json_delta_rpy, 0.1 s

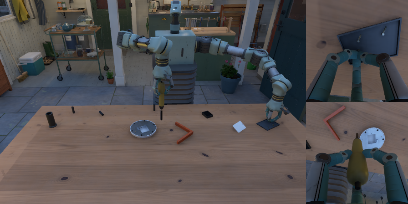R 579 -110 1038, -2 -1 -100, -26 -97 1, 24, tips 0 -19 145, 18 11 145, -17 9 145. L 479 570 775, 0 0 -100, 68 -74 0, 0, tips 0 5 143, 5 -1 143, -5 -4 143. Base. Camera 1535 -151 1545, -86 0 -51, 0 100 -1

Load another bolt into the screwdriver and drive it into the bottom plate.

{"right": {"grip": 0.06}, "left": {"position": {"x": -0.4, "y": -0.5, "z": 7.0}, "grip": 0.23}}
